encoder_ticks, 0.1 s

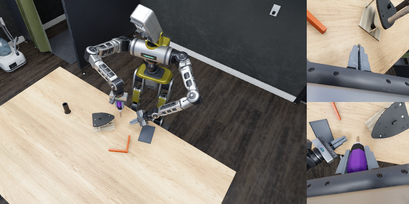R joints 106 21 -105 89 105 -81 54, 467 -62 1007, 0 1 -100, 18 -98 -1, 32. L joints 74 37 -116 98 61 -5 -139, 443 10 822, 28 -75 -60, -69 -59 42, 3. Torso joints 429. Base. Camera 1326 431 2222, -62 -19 -76, -35 94 5
3250,2290,849,3057,3242,1128,2663,32,2887,2468,733,3165,2740,1992,463,3,429,0,0,2048

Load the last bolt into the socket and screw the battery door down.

3252,2290,849,3058,3242,1128,2664,0,2790,2448,806,3101,2608,2112,381,5,429,0,0,2048
